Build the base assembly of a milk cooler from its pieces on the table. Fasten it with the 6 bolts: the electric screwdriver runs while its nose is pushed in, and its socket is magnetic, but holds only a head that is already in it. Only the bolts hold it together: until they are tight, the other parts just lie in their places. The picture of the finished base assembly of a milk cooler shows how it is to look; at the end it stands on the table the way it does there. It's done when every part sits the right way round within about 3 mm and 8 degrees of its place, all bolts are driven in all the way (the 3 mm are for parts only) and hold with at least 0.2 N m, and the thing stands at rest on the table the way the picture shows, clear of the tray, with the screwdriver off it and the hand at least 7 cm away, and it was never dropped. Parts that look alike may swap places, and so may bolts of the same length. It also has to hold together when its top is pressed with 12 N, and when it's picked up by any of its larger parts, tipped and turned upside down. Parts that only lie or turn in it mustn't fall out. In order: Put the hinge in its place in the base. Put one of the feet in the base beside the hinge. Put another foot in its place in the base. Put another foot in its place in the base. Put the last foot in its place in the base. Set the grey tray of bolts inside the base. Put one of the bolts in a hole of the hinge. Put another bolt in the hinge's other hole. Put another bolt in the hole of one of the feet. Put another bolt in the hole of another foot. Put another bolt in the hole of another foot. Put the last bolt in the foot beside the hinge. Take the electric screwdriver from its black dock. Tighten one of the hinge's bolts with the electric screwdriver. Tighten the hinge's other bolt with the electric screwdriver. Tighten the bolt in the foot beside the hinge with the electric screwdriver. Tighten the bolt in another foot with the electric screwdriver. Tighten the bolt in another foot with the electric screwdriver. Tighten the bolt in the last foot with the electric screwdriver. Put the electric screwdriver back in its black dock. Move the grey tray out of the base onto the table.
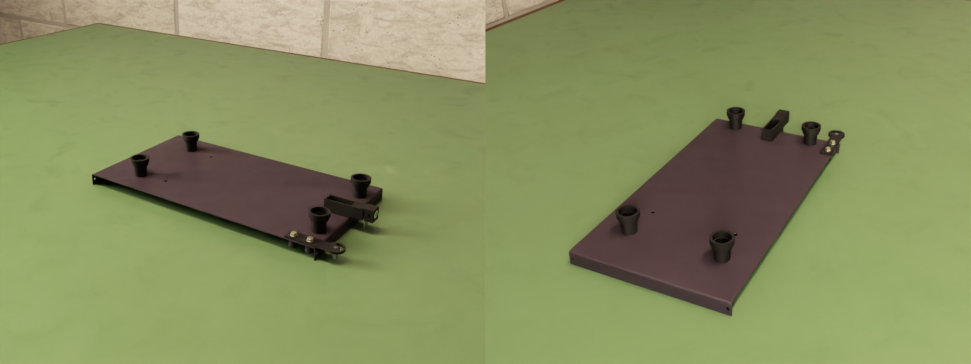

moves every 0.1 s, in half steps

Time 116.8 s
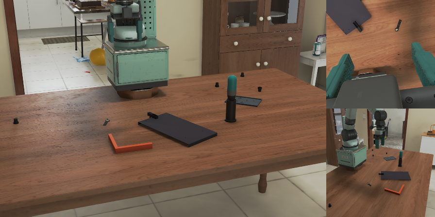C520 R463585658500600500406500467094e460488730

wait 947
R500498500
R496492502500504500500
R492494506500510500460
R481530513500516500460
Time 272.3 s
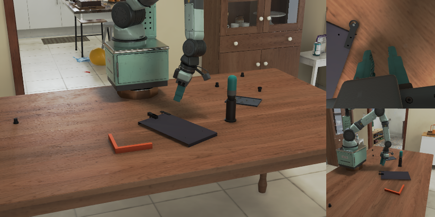C520 R512656696471596507524500597025e520522715

R507498504502496501507e483496480
R530494517502482504500
R551492532501470508500
R565490541500464510500
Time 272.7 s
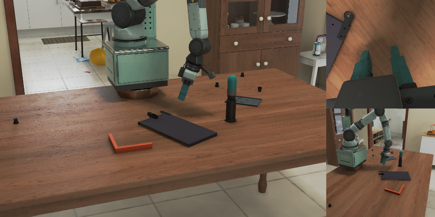C520 R518655700468595504512500599032e521522718

R565492544500464510500
R566496549500462510500
R566500555500462510500e535516558
R566500558500464510500
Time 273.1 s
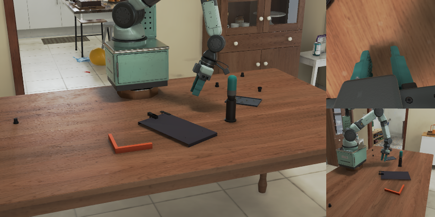C520 R532654710461592494485500599032e530524731

R569498565498464509500
R564498574498462509500
R559498580497462510500
R554496582495464509500
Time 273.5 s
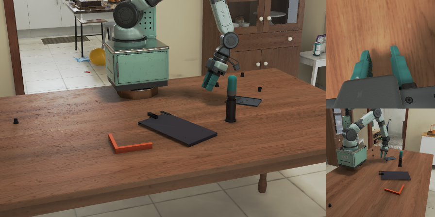C520 R546653725458589481459500591032e537528747

R550498583495464509500
R544500581495464509500
R541502586494464508500
R532504584493464505500
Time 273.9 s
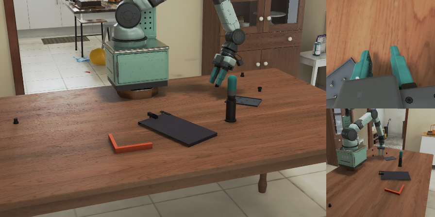C520 R556653743459585466436500577032e540532764

R528506583493464505500
R525508583492464506500e501524568
R520508582492464506500
R515510580492462506500
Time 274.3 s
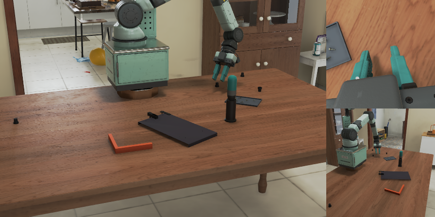C520 R562654761467581451417500557032e540537779

R512510573492462504500
R509512567492464504500
R506514562492464504500
R502516557490464502500
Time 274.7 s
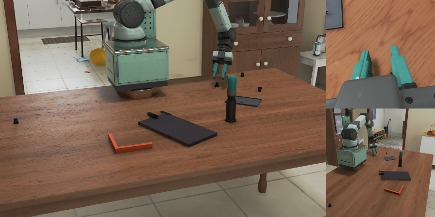C520 R564657776479576439405500532032e537542794

R500518550490462502500
R501520537490464502500
R500524528492468501500
R498532514494480501500
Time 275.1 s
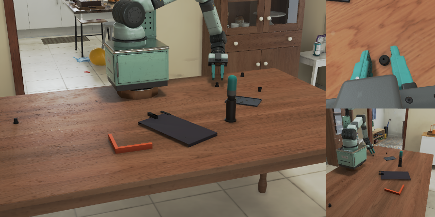C520 R564661784494572431400500509032e533548805

R498532506497490500500
R499522502
hold
R500500500
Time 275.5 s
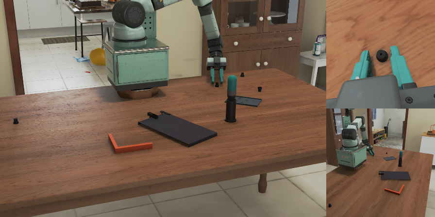C520 R564666785499571429400500502032e533552808

hold
hold
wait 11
R498506499
R500510497500500500468
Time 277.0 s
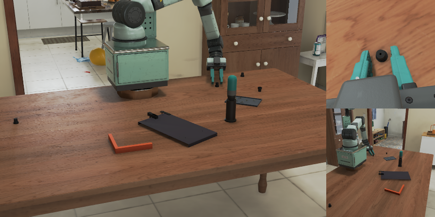C520 R564667785499571429400500502032e533552808

R500508497
hold
hold
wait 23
R498494499503502500500
